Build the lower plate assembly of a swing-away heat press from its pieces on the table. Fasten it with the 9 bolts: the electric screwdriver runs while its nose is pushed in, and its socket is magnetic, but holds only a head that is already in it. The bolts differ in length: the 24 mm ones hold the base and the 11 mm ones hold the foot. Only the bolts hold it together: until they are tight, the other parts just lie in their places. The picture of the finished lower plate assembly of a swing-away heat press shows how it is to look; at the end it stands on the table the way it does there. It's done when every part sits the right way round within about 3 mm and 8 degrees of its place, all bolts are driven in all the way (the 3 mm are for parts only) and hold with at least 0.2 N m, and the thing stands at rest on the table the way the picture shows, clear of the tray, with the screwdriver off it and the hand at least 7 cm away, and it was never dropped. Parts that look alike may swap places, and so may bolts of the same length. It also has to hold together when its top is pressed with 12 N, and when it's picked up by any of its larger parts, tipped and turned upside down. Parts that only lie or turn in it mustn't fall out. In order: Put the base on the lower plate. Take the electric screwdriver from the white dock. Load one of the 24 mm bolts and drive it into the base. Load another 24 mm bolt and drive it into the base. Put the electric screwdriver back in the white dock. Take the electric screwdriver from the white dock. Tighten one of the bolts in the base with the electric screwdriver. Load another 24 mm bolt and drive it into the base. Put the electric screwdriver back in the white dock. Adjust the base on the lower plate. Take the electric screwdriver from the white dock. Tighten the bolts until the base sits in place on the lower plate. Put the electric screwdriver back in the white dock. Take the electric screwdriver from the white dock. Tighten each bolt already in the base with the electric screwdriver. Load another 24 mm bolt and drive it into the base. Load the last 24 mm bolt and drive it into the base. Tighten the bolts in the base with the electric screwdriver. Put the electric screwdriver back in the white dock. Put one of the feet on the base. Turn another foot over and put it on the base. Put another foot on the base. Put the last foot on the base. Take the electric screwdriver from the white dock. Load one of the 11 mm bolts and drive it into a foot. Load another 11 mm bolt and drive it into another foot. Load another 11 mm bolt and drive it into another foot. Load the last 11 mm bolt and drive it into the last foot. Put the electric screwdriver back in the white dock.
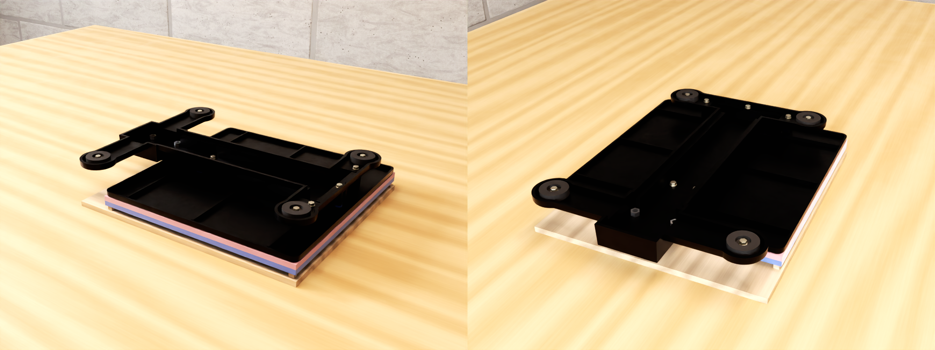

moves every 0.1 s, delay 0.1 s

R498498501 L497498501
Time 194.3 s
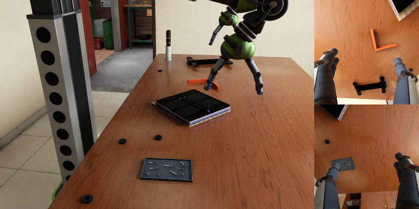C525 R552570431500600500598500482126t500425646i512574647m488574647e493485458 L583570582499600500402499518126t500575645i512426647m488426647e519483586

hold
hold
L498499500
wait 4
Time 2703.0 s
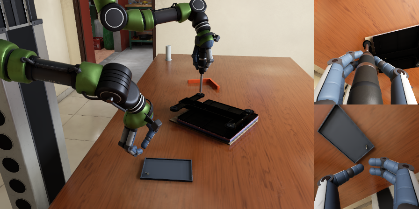C525 R484609407500600500432500427010t500486629i512513630m488513631e390527398 L544583521498600501548502412019t500521645i512484646m488486645e454528511

L499501499
L499501499
L499501499
hold
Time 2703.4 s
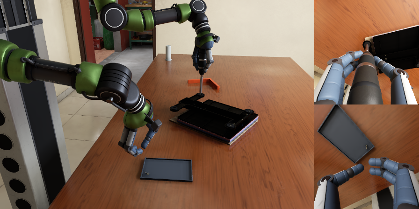C525 R484609407500600500432500427010t500486629i512513630m488513631e390527398 L544584521498600501548502412019t500521645i512484646m488486645e454528511

L498500500
hold
hold
hold
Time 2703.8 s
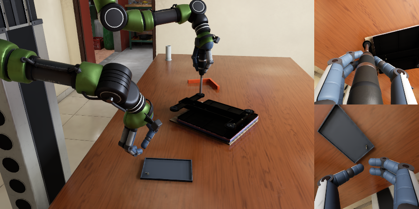C525 R484609407500600500432500427010t500486629i512513630m488513631e390527398 L544584521498600501548502412019t500521645i512484646m488486645e454528510

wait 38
L499499500
L500499500
L500500500
L500500500
L499501500
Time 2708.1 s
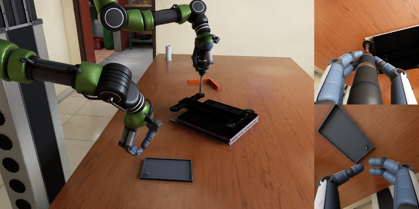C525 R484609407500600500432500427010t500486629i512513630m488513631e390527398 L544584521498600501548502412019t500521645i512484646m488486645e455528511

hold
L499501500
L499498500
hold
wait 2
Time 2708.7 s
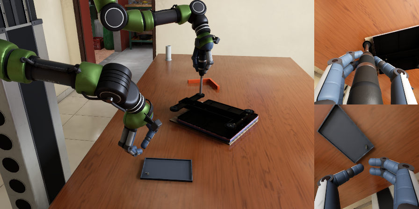C525 R484609407500600500432500427010t500486629i512513630m488513631e390527398 L544585521498600501548502412019t500521645i512484646m488486645e455528511

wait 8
L500499499
hold
hold
L500500500
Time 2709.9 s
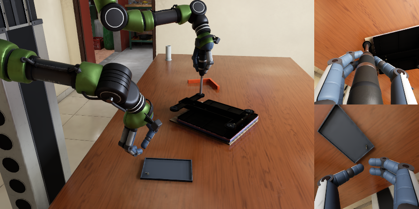C525 R484609407500600500432500427010t500486629i512513630m488513631e390526398 L544585521498600501548502412019t500521645i512484646m488486645e455528511

L499500501
L499499502
L498499502
L497499501
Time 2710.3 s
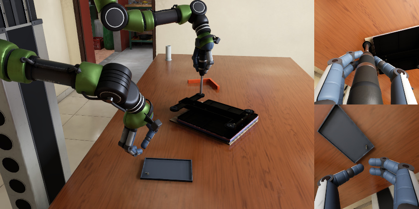C525 R484609407500600500432500427010t500486629i512513630m488513631e390527398 L544585522498600501548502412019t500521645i512484646m488486645e455528511

hold
L496499499
L497499498
hold
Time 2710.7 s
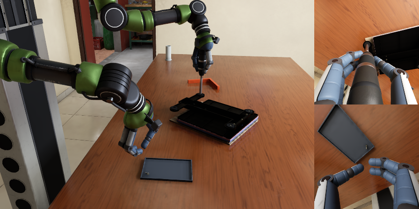C525 R484609407500600500432500427010t500486629i512513630m488513631e390527398 L544585522498600501548502412019t500521645i512484646m488486645e454528511

L499499497
hold
L500499497
L501499497
